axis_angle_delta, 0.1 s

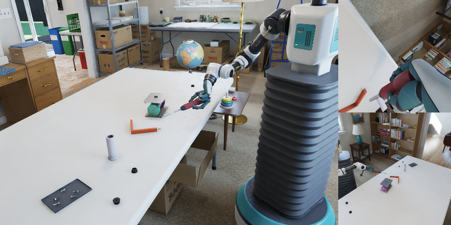R 432 -344 114, 91 -28 -32, 5 82 -57, 23, tips 16 31 124, 24 68 125, 7 70 125, -10 43 56, -22 42 51. Base. Camera 1284 646 682, -52 -74 -43, -80 59 -4

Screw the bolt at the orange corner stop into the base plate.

position: 0.3 0.1 -0.1; rotation: -0.41 0.87 -0.26 0.1; gripper: 0.8; thumb: 0.0 1.8 -0.6; index: -0.1 -0.7 -0.2; middle: 0.0 -1.1 -0.4; ring: 0.0 0.0 0.0; little: 0.0 0.0 0.0
base: 0.1 0.0 0.0
